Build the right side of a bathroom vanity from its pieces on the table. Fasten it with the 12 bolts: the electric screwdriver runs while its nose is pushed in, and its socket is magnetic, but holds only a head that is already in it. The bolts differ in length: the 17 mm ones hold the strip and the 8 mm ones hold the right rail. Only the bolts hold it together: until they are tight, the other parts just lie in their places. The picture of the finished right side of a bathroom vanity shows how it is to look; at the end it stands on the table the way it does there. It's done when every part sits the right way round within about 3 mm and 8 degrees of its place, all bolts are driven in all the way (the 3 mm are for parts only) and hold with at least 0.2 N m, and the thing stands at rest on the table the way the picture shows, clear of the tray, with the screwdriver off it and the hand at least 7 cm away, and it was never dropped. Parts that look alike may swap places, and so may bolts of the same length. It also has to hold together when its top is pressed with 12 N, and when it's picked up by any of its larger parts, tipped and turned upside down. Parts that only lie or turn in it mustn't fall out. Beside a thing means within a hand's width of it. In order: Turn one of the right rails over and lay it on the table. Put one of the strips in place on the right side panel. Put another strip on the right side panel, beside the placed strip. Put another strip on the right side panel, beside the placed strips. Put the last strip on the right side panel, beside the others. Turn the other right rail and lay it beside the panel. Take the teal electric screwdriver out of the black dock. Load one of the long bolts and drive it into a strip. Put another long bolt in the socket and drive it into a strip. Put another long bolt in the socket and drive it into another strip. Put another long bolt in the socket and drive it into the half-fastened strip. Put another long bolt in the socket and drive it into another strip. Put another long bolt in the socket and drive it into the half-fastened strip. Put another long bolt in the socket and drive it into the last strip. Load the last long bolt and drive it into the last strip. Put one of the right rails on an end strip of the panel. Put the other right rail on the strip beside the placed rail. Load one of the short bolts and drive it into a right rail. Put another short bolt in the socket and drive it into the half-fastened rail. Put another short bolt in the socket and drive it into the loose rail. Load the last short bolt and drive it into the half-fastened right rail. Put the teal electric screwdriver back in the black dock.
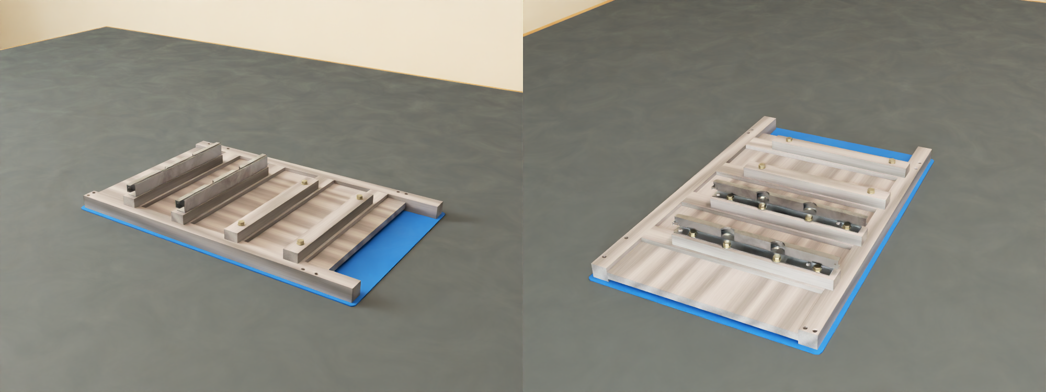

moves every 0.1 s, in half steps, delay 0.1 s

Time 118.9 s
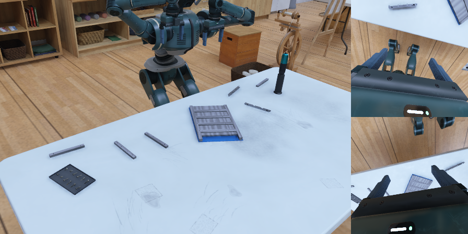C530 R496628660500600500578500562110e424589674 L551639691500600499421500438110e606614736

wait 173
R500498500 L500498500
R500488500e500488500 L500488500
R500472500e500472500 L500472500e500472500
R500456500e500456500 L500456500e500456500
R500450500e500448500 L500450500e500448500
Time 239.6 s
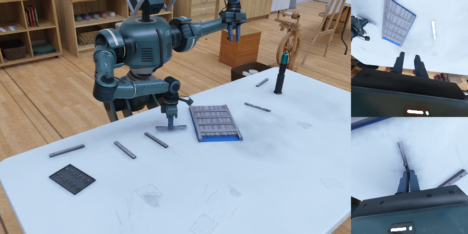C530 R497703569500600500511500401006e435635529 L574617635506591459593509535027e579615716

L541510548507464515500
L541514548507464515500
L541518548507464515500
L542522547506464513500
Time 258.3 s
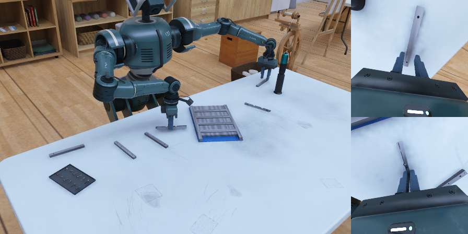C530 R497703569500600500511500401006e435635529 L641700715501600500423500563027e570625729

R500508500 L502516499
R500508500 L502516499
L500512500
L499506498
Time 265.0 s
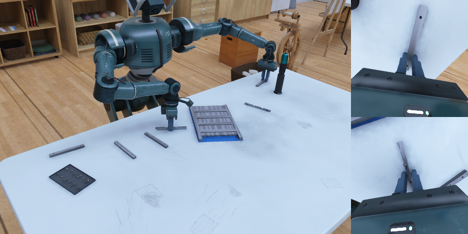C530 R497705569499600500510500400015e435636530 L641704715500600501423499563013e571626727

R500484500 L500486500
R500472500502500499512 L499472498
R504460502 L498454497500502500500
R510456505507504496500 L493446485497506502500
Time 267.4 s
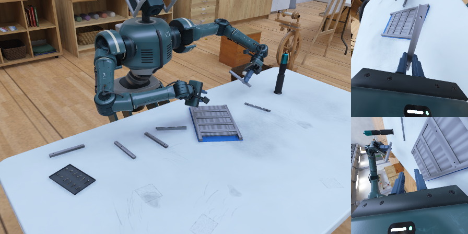C530 R537669587553545572482589458027e435654534 L594678646450556433475564572013e567628732

R544488530527504495500 L454486432462512499500
R535494528520502498500 L454486432462510499500
R520496518511502498500 L454486432462508499500
R508498509 L453486430461506500500
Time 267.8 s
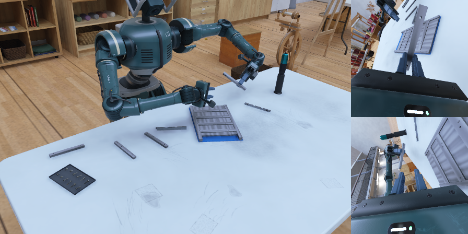C530 R546667594557527578484596478027e442661539 L583675629443533425481584551013e573627726

R504500502 L452484428460504499500
L453484430461504498500
L452486433461502498500
L452490433461500498500
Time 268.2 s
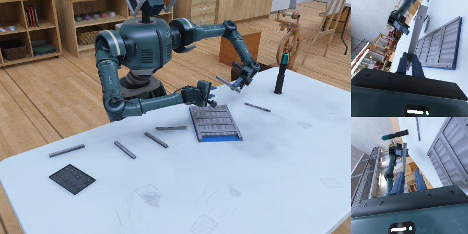C530 R547666594558526577485597479027e442662540 L572672614440511421483595525013e580627716

L452490433458500497500e535508430
L456490435461498498500
L459490440464496498500
L463490450468496498500
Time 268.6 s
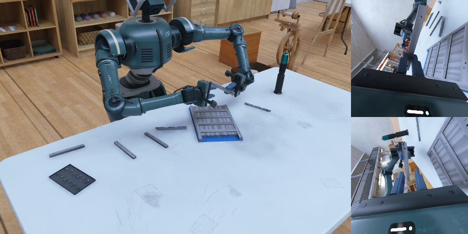C530 R547666594558526577485597479027e442661540 L563670601440491421484599500013e585629704

L470490462473496498500
L481494472483498499500
L491498485490498499500
L496500493
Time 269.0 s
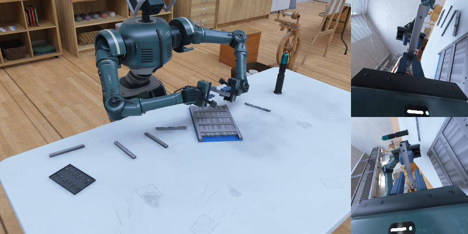C530 R547666594558526577485596479027e442661540 L557668592442476422486597481013e588635695

hold
hold
hold
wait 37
R494498494
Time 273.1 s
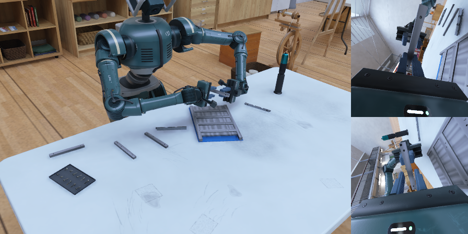C530 R547666594558526577485597479027e442661540 L557668591442475423486597479013e588635694

R489494486
R477490470
R464488459
R447492455492498498500 L499500498502500499500
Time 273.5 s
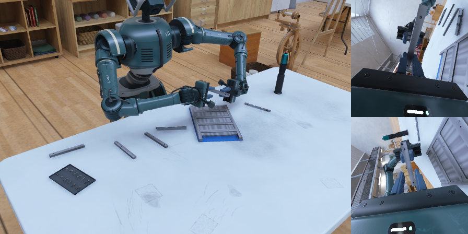C530 R544665590558526577484596479027e439661539 L557668592442475423486597479013e588635694

R430496458483496499500 L500502496506502499500
R417502459476494498500 L498506489517502497500
R406510461470492497500 L497512483528502492500
R402514461466490497500 L495512480534502491500
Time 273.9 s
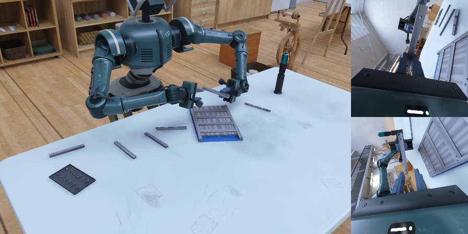C530 R525665580556538574487592462027e421655534 L556669589440486421489599491013e588633694

R402514461467488499500 L497514479536500490500e504466495
R402512461467488499500 L497514479536500490500
R402512461467488499500 L498514480536498490500
R401514459468486501500 L498514480536498490500e503472489
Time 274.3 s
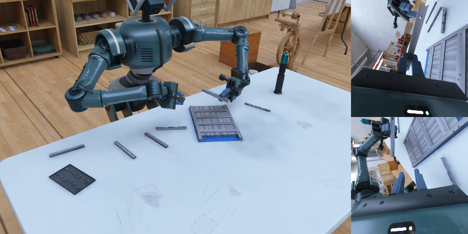C530 R504668571551555566492579440027e402647534 L556672585441511420496598517013e589626693

R398516459471484501500 L498514480536498490500
R398518459471484501500 L497514479536496490500e505464474
R398520459469484502500 L497514479536494490500
R400518458469482502500 L498514480536494490500e502450457
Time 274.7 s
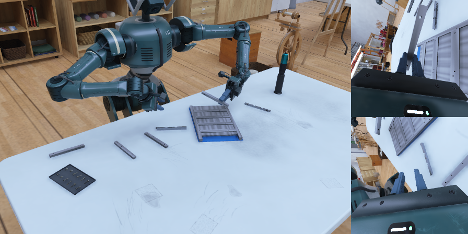C530 R482672562543570557499564423027e384637540 L555675581445536425502591542013e590618687

R400516455472480503500 L499516482536494490500
R399518456472480503500 L499516482536492490500e493432441
R400520458470480504500 L500514481535492488500
R400522458471480506500 L501516483535490488500e476426426
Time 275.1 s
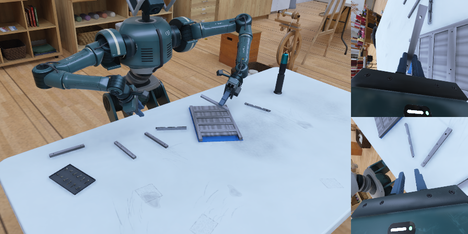C530 R463675554536581547508548413027e373631546 L555678578451556433505579562013e589608679

R400520455474480507500 L501516483535490488500e474438429
R397518457474480507500 L501516483535490488500e474452434
R396518455474480507500 L501516483534490487500e472460435
R396522455475478508500 L500516484534488487500e470466434
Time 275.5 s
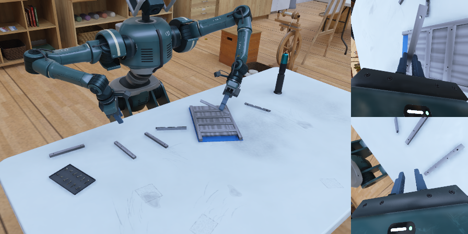C530 R442679545526590534520530407027e362621557 L555681574461575446507560580013e584595664

R395526454473478509500e473464552 L500516484534486487500e465470435
R398526454474478511500 L500516484533486485500e462474434
R400526458477478512500 L502516485532486483500e459478432
R400526458477476512500 L502516485532486483500e456482431
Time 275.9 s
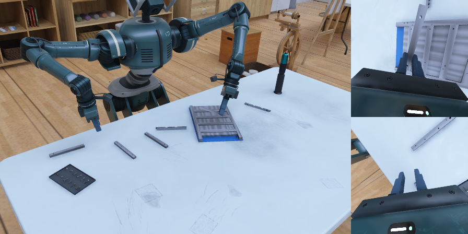C530 R420684535515597520534514407027e356612568 L555684571475590464504539592013e577589650

R397528457477476512500 L501518486532486483500e454488432
R402530458479478512500 L501522486529486482500e455498434
R413530461481480511500 L503528486529486482500
R433534470486484511500 L503538489526486484500e463524438
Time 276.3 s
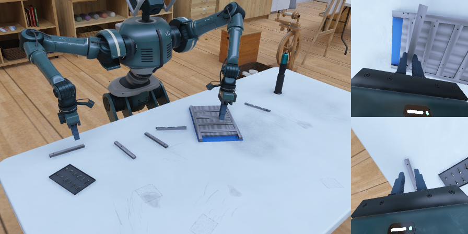C530 R399691526505600506548503412027e353606576 L556688567490598483498517599013e568586635

R454540481491490508500 L501544490521488485500e472534447
R478540490495496503500 L500544493516492488500e486538462
R491532496497498502500 L500536496509496492500e498536478
R497520499 L502524499
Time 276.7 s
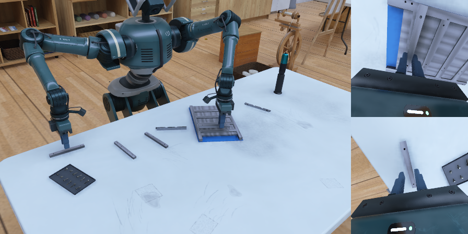C530 R390699522500600500554500416027e353606576 L556697566500600498491502600013e562593624

R501510502 L500512500e510516501
hold
hold
L500500500
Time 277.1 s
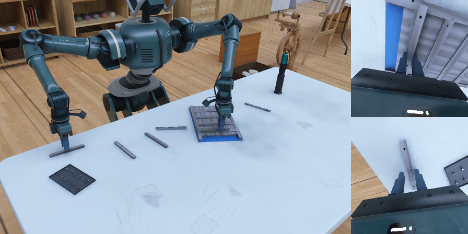C530 R390701522500600500554500416027e354606575 L556699565501600498491502600013e563597623

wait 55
R501502502
R503508501 L501498497503498501500
R505516501502500499500 L501498495e507512500
R504516500 L501500495
R503514501 L501504497e510512505
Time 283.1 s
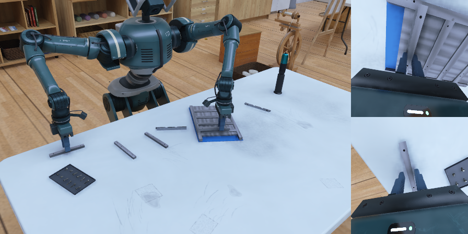C530 R391702522500600500554500416027e354607574 L556699565501600499490501599013e563598623

L500508500
R498506501 L500510500e509514504
R500502500
hold
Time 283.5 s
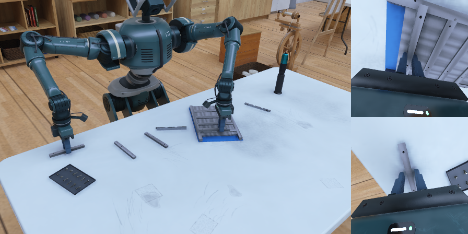C530 R391704522500600500554500416027e354608573 L556700565501600499490501599013e565601624

hold
R500500500500500500473
hold
hold
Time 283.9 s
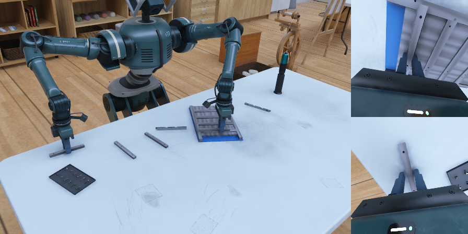C530 R391704523500600500554500416022e354608573 L556700565501600499490501599013e566601624

hold
hold
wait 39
L500504500499500498514
L500504500499500498510
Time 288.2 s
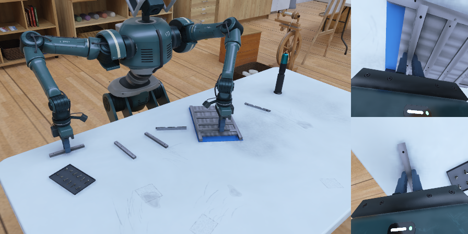C530 R391704523500600500554500416014e354608573 L556700565501600499490501599013e565601624

hold
hold
R500496500 L500496500
R500486500 L500486500e507498508
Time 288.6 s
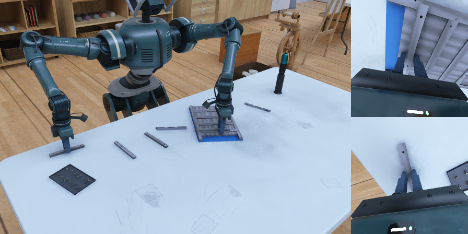C530 R391704522500600500554500416014e354608573 L556701565501600499490501599023e565601624

R503470501 L501472502501500502505
R505454501 L506462506501502502500e520492525
R518448506500502500500 L521458515500506500500e536498541
R545458517500504500500 L546466538500514500500e554512563
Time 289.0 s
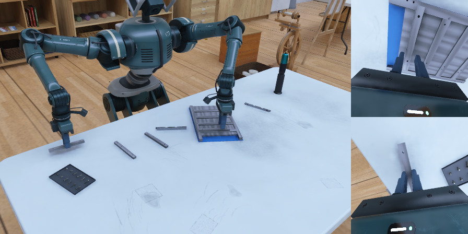C530 R392697523500600500554500416014e354606576 L557694565501600499491501600028e568599627

R572470527500506500500 L565478557500520500500e567526584
R591480534500508500500 L578484567500524500500e564530595
R599484536500510500500 L583486571500526500500
R603490538500508500500 L583488576502526499500
